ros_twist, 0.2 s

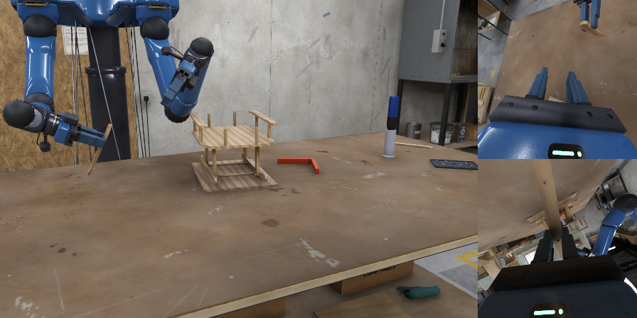R 613 13 143, -17 90 -41, -95 -4 31, 21. L 609 216 256, 51 -56 -65, -84 -15 -52, 38. Base. Camera 1854 124 406, -94 23 -26, 24 97 0

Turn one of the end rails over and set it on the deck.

right_twist: {linear: {x: 0.002, y: -0.173, z: 0.054}, angular: {x: 0.92, y: -0.55, z: -0.13}}
right_gripper: {position: 0.000}
left_twist: {linear: {x: 0.011, y: -0.230, z: -0.002}, angular: {x: -0.57, y: 0.53, z: -0.39}}
left_gripper: {position: 0.038}
cmd_vel: {linear: {x: 0.000, y: 0.000}, angular: {z: 0.00}}
